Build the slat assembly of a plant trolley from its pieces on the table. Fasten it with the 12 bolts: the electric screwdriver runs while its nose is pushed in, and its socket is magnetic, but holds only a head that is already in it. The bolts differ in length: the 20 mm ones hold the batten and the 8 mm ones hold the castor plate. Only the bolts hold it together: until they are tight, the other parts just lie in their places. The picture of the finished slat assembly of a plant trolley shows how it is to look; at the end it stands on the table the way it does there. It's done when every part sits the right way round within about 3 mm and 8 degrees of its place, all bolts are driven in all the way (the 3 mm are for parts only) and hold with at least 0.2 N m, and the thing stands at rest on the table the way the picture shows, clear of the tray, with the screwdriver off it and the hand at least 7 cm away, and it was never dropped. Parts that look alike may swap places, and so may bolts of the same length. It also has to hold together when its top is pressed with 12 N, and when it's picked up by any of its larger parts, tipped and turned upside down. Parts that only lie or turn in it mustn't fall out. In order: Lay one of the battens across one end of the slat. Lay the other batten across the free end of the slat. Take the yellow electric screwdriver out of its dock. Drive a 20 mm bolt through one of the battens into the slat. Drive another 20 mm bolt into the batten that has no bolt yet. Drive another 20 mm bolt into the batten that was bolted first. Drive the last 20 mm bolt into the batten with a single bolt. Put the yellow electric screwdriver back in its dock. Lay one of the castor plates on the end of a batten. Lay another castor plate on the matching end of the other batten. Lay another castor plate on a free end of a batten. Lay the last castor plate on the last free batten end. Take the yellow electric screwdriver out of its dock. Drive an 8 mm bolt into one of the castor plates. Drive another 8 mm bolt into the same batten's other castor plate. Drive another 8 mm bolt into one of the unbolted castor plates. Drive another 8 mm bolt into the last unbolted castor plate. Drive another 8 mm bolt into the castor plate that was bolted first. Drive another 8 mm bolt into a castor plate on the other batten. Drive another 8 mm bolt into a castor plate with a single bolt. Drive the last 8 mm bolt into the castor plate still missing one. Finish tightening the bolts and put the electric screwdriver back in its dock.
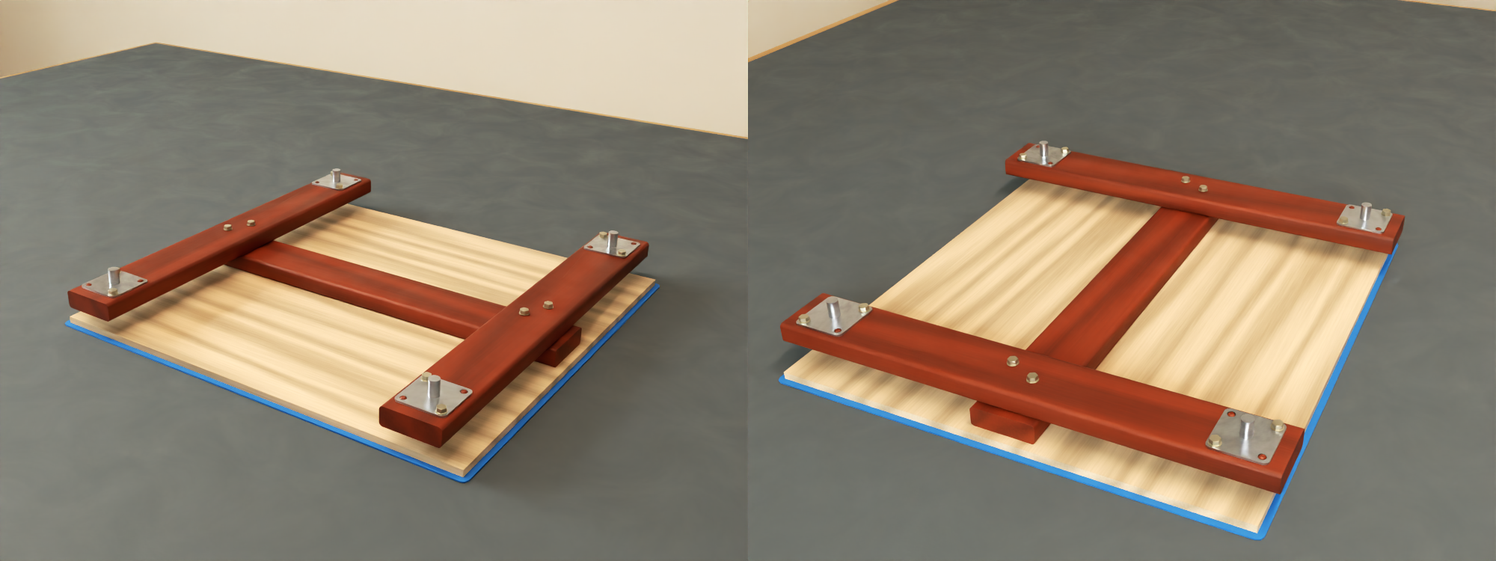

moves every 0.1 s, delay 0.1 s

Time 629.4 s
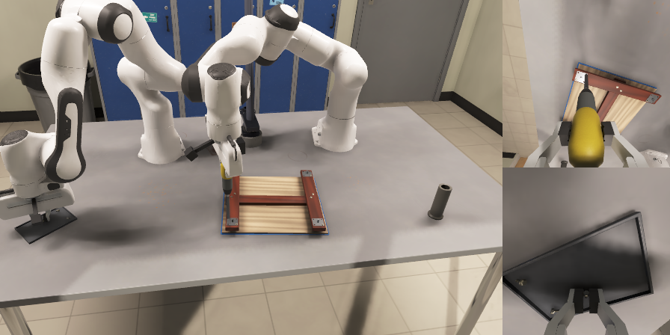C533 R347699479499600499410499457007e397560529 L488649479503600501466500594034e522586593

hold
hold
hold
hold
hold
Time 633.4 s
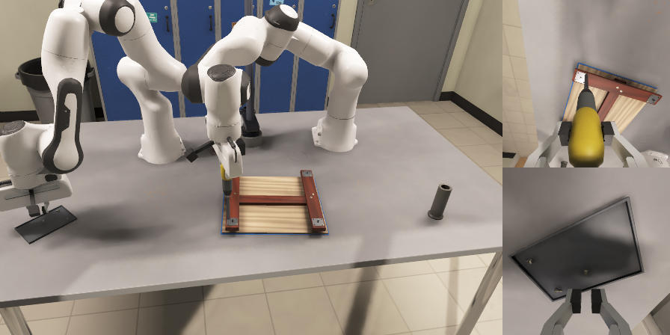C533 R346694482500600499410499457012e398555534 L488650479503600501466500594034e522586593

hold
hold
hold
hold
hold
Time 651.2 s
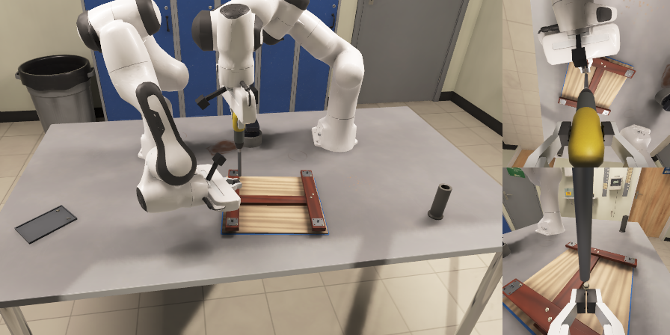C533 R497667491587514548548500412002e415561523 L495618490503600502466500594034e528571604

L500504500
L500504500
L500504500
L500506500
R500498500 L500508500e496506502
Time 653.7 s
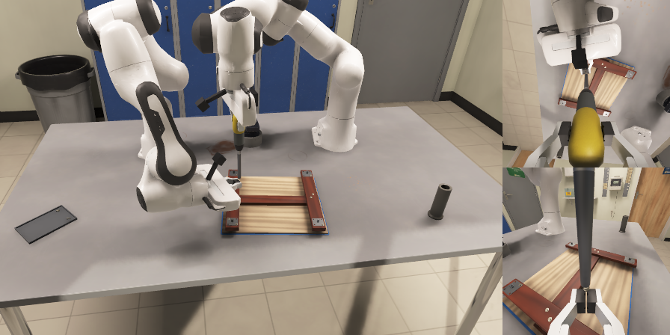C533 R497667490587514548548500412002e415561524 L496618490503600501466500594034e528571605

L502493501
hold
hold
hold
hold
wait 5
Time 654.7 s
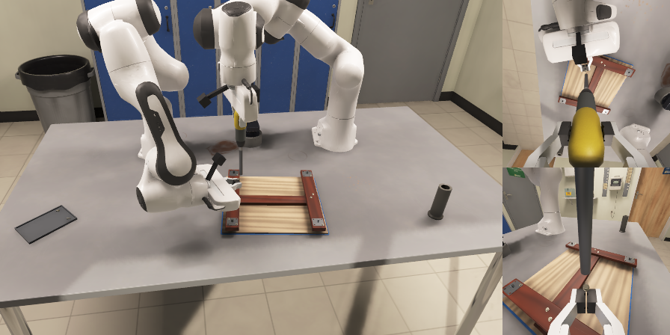C533 R497667491587514548548500412002e415561524 L497616491503600502466500594034e529570605

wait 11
R500500500499500501500
R500500500498500502500
R500499500497500505500
R499499499495500509500
R499498499494500510500
R499498500495500508500
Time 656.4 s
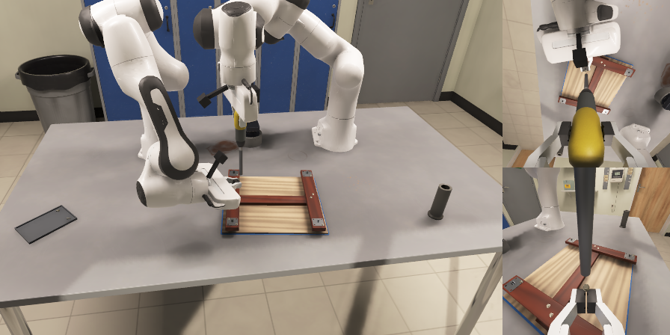C533 R497667490586522547548500412002e417558527 L497616491503600502466500594034e529570605

R500499500497500506500
hold
hold
hold
hold
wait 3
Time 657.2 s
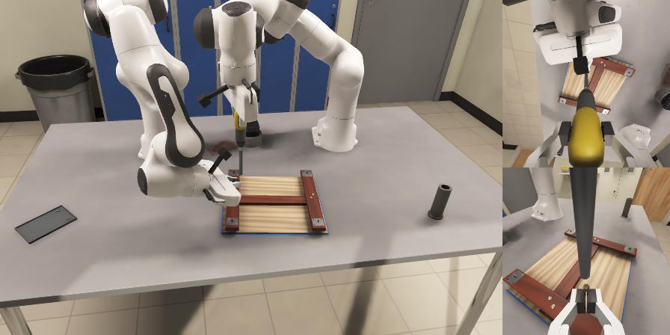C533 R497666490583532546548500412002e419555531 L497616491503600502466500594034e529570605

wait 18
L499501499
L496503497
L496505497
L498506499
L499506500
L499505500
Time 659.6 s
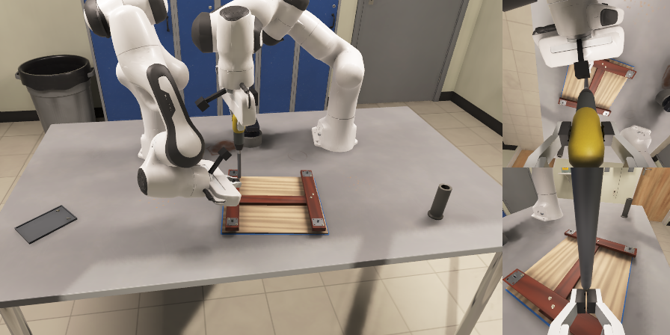C533 R496666490583532546548500412002e419555531 L495619490503600502466500594034e528571604

L500505500
L501506501
L500507501
L500508501e496506502
L500508500
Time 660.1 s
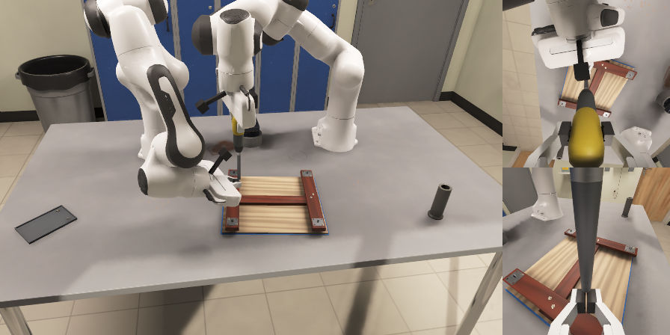C533 R497667490583532546548500412002e419555530 L495620490503600501466500594034e528572604

hold
hold
L500504501
L500501501
L500498500
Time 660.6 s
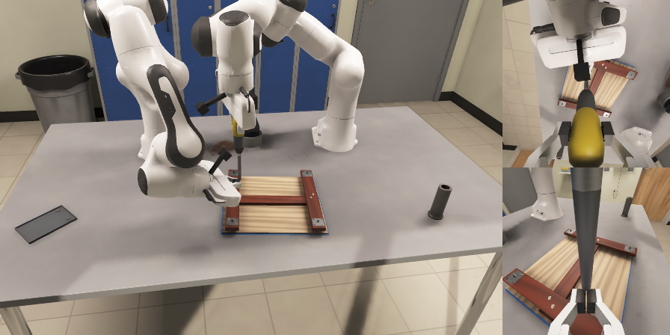C533 R497667490583532545548500412002e419555530 L495621490503600501466500594034e527573604

L500498500
hold
hold
R500500500 L500499500500500500500
hold
hold
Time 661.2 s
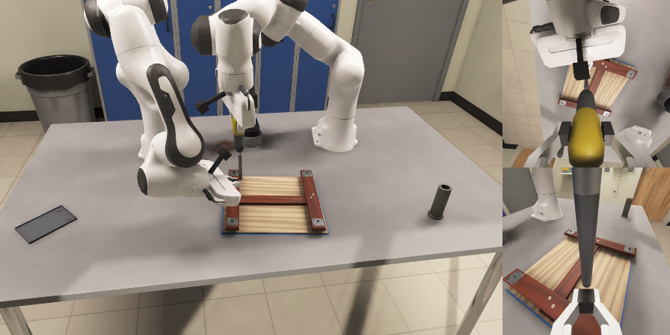C533 R496666490583532546548500412000e419555531 L495620490504600502466500594034e527573604

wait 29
R500500500500500500514
R500500500500500500510
hold
hold
hold
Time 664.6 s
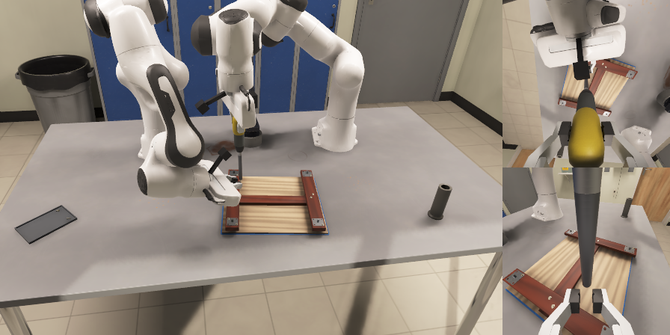C533 R496666490583532546548500412010e419555531 L495620490504600502466500594034e527573604

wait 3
R498499499 L500497500
R495498497 L501493500
R488496493499500500500 L505491499
R481494490 L512492498
R472495489495498500500 L523498496
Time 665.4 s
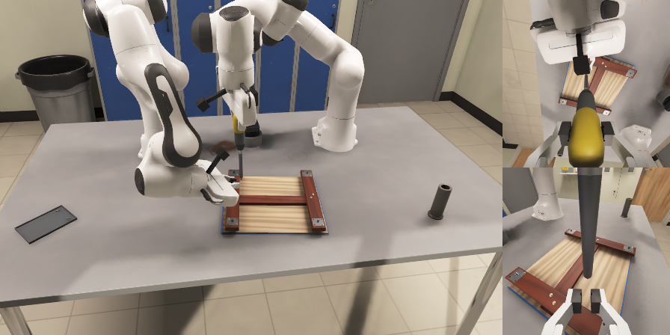C533 R493665488583532545548499412010e418554531 L497618490504600502466500594034e528571604

R464498491488495500500 L534506493e502497503
R457503495480492499500 L543514492
R451509498473489499500 L547518492
R448512500469486500500 L548519492e501499499
R447511500468484500500 L548519491
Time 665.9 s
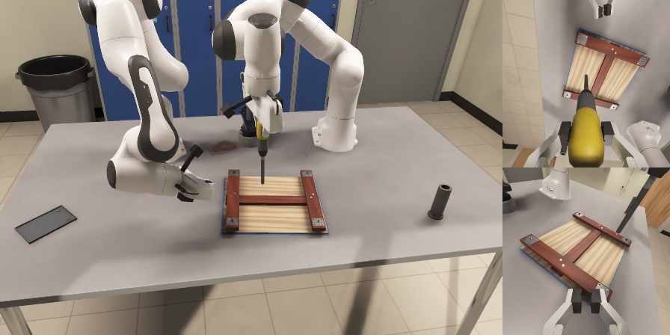C533 R471666485578546543559470425010e413550538 L517624486503600502466499594034e530569605

R446511500469482501500 L548519491500499500500e500501494
R446512500470481502500 L549520491
R446512500471480502500 L548520492
R447512499472478503500 L545519492500500500500e502501488
R447512499473476504500 L537518493
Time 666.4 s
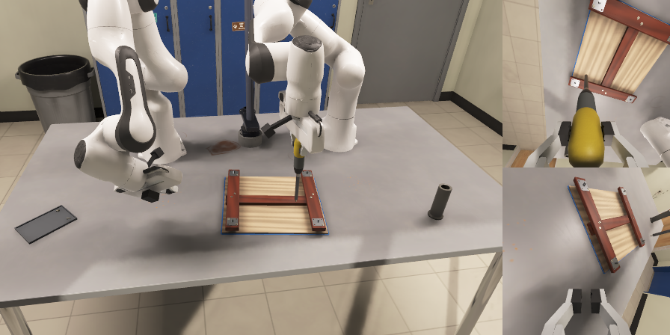C533 R443672484564569534577441475010e410546545 L543635482503600502466499594034e531569599

R447512500475475504500 L527519496
R446512500476475504500 L515516498
R446512500477474505500 L505511499499500500500
R447512500478472507500 L501506500
R447512499479471507500
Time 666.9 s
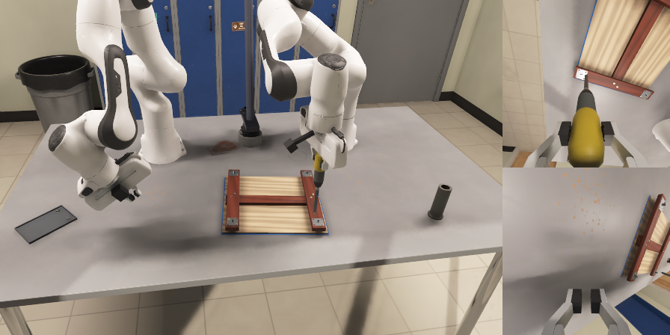C533 R414679484545586524577449539010e407544548 L552643480502600501466499594034e531570596

R446512499481471508500
R445512500482471509500
R446511500484470510500
R446511500486469510500
R448512499487469511500
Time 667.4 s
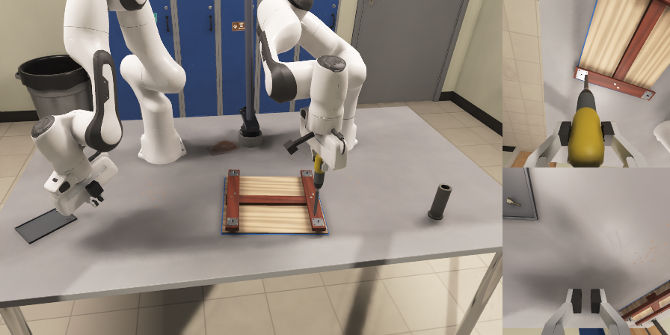C533 R386684483521597512545480587010e401546548 L553643480502600501466500594034e531570596

R449513499489470511500
R456514499491474510500
R467515500494481508500
R481514500496489506500
R492511499
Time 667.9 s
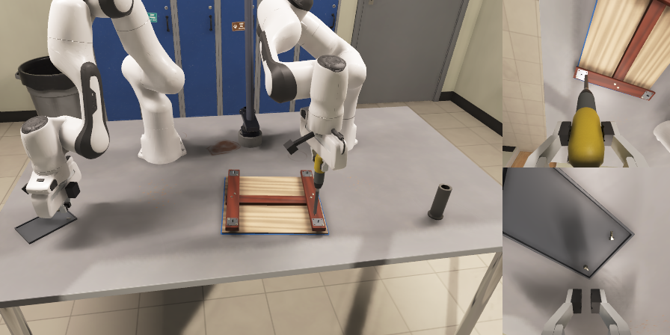C533 R364690483503600501505498600010e394549545 L553643480502600501466500594034e531570596

R498508499499499501500
hold
R500501500
L500499500
hold
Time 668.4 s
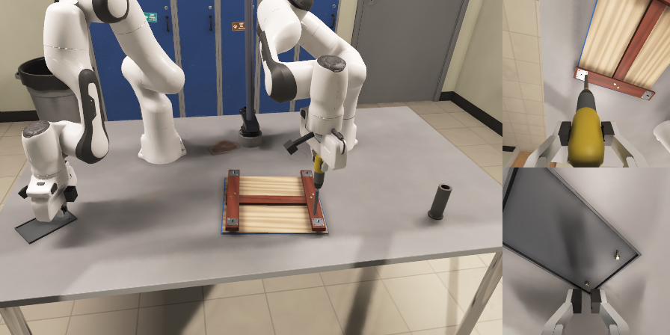C533 R362694483500600500501500600010e392551542 L552643480502600501466500594034e531570596

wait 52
R500500500500500500505
R501503500 L500502500
R501506500 L499505500
R501509500500500501496 L499506500e497505499
R501509500 L499505500
R501508501500499500500 L499504500
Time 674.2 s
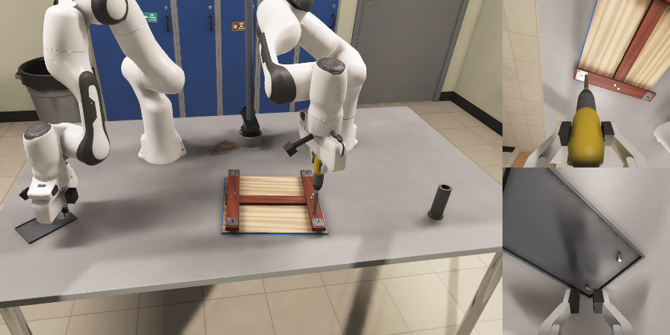C533 R362696483500600499501501600015e391553541 L552645480502600501466500594034e530571596

R499505501 L500503500
R500504500 L500502499
R500504500 L500501499
R500503500 L500501499
R499502500 L501500500
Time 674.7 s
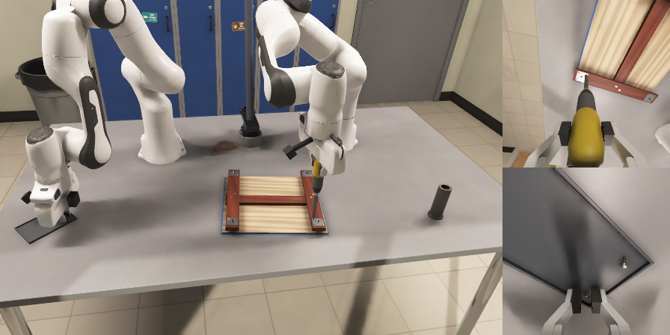C533 R363699483500600500500500600011e390555539 L552647480502600501466499594034e530572596

L501500501
R500501500 L500500502
L498500501
R500501500500500500496 L498500500
L499500499
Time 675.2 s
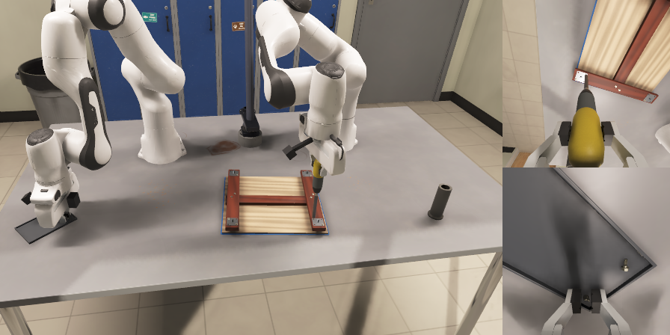C533 R363700483500600499500501600011e390555538 L552648481502600501466500594034e529572596

L500500499
L501500499
R500500500500500500497 L500500500
L500500501
hold
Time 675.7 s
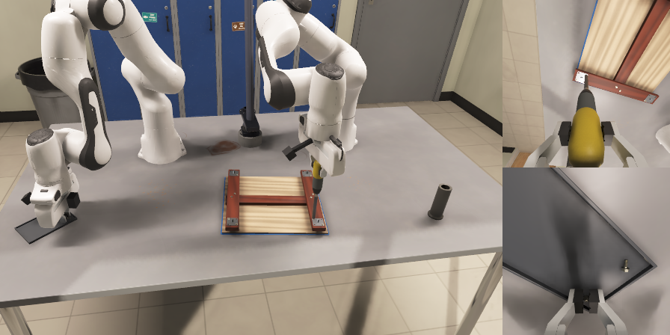C533 R362700483500600499500501600006e390555538 L552648480502600501466500594034e530572596

hold
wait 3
L500500500
L500502499
hold
hold
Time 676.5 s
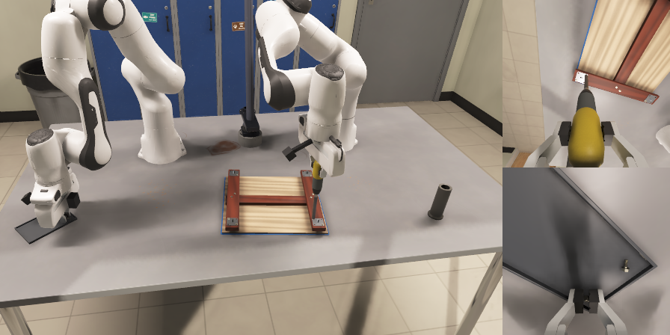C533 R362700483500600500500500600006e390555538 L552648480502600502466499594034e530572595

hold
hold
hold
hold
hold
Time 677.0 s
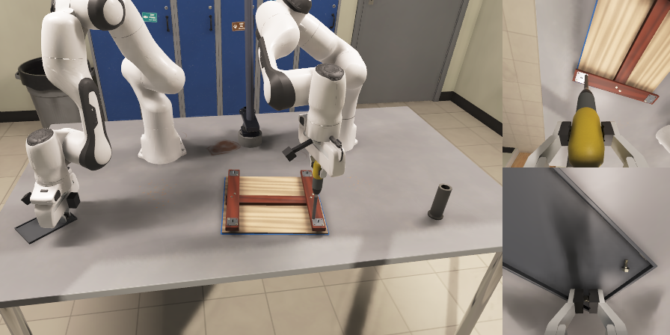C533 R362700483500600499500501600006e390555538 L552648480502600501466499594034e530572595

L500501501
L500500501
L501500502
hold
hold
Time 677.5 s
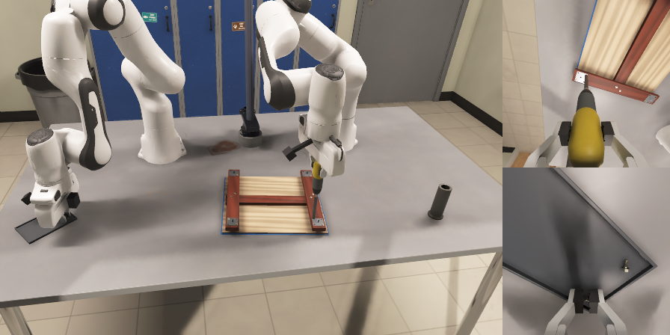C533 R362700483500600500500500600006e390555538 L552648481502600501466500594034e529572596

hold
L500500500
L499501499
hold
hold
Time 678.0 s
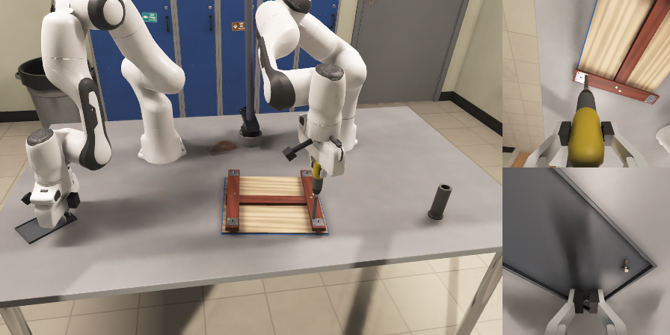C533 R362700483500600500500500600006e390555538 L552648480502600501466500594034e529572596

hold
hold
hold
hold
L500500500
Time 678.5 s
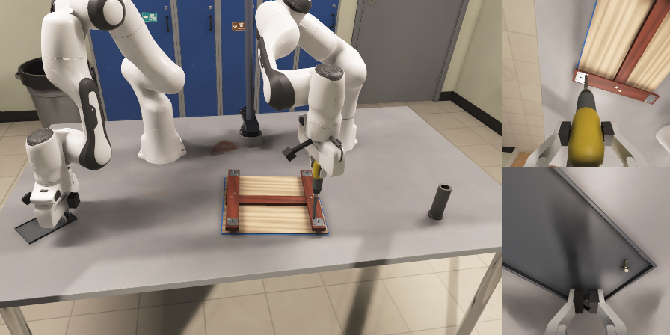C533 R362700483500600499500501600006e390555538 L552648480503600501466500594034e529572596

hold
hold
L500499500
hold
hold
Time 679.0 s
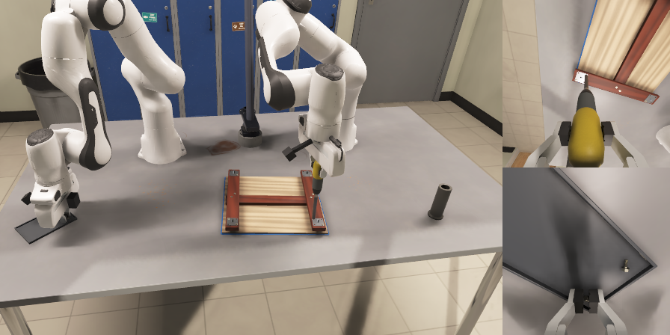C533 R362700483500600500500500600006e390555538 L552648480502600501466500594034e530572596

hold
hold
R500499500 L500501500
R500497500 L500502500
R499495500 L500504500
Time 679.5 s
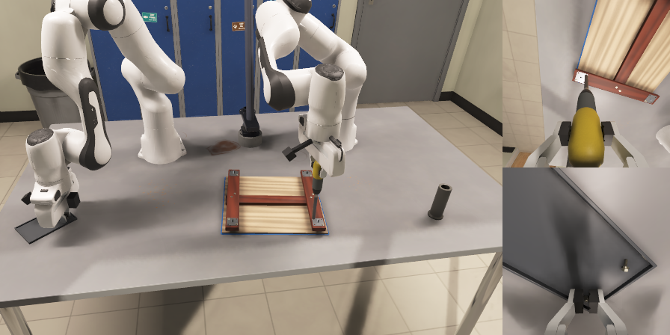C533 R362700483500600500500500600006e390555538 L552648480502600501466500594034e530572596

R498495500 L500505501
R493496501 L500505501
R488498501 L500505501
R486499501 L500505500
R490500501
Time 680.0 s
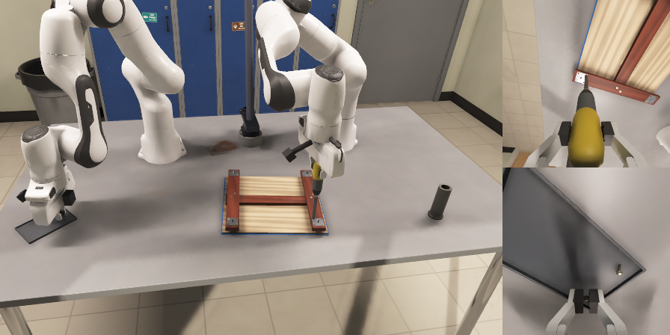C533 R358698483500600500500500600006e389554540 L552649480502600501466500594034e530572595

R494502501
R497504500 L500504501
R499505500
R500503500
R501502500
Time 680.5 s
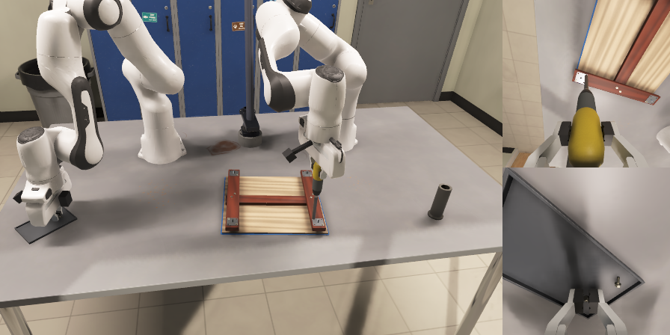C533 R357699484500600499500501600006e387556539 L552649480502600501466500594034e530572595

R500502500500500500505 L500505501
hold
hold
hold
hold
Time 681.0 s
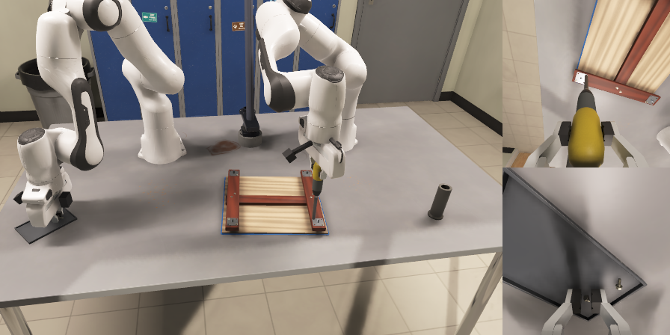C533 R356700484500600499500501600011e387556539 L552650480502600501466500594034e530572595

hold
hold
R500499500
R500497500 L500505501
R502494500
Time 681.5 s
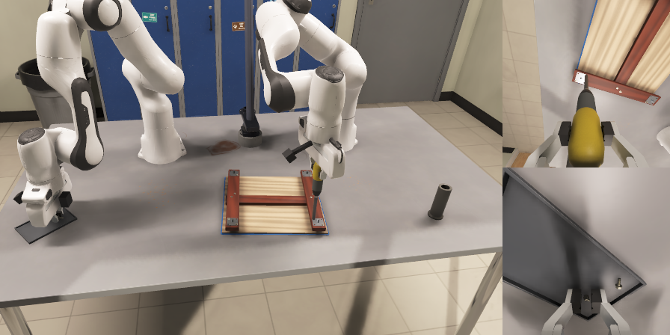C533 R357699484500600499500501600011e387555539 L552650480502600501466500594034e529572595

R504492500
R508490500
R511490500
R511492500
R508494499 L500505500
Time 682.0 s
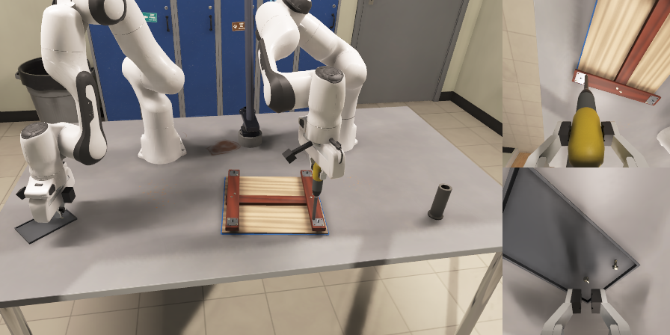C533 R361695484500600499500501600011e391552542 L552650481502600501465500594034e529572595

R504496500
hold
R500500500 L500504501
hold
hold
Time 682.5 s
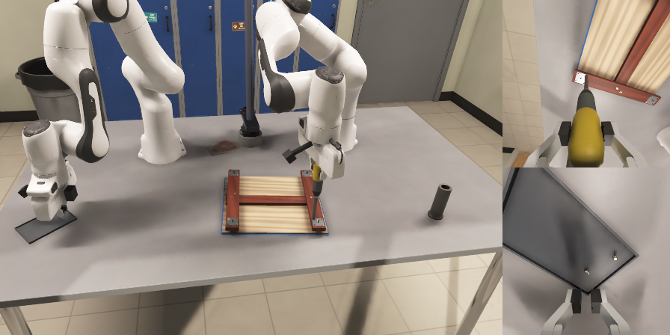C533 R362694484500600499500501600011e392551543 L552650480502600501466500594034e529572595

hold
hold
hold
hold
hold
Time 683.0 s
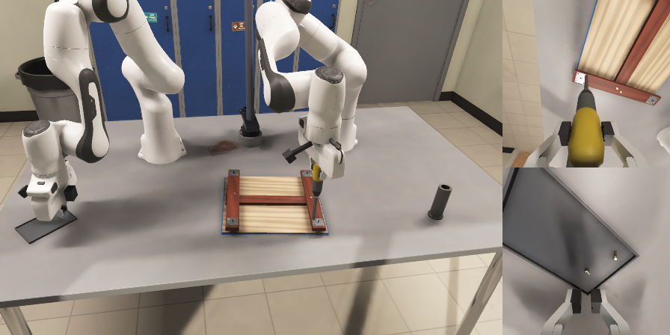C533 R362694484500600499500501600011e392551543 L552650480502600501466500594034e529572595

hold
hold
hold
hold
hold
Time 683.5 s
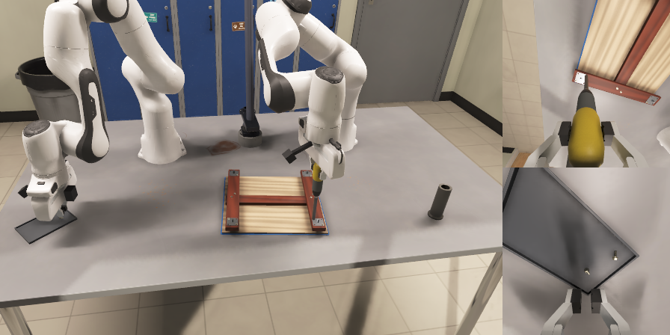C533 R362694484500600499500501600011e392551543 L552650480502600501466500594034e529572595

hold
hold
hold
hold
hold
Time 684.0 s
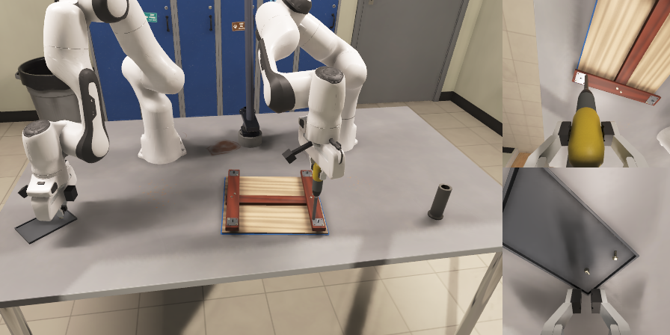C533 R362694484500600499500501600011e392551543 L552650480502600501466500594034e529572595

hold
hold
hold
hold
hold
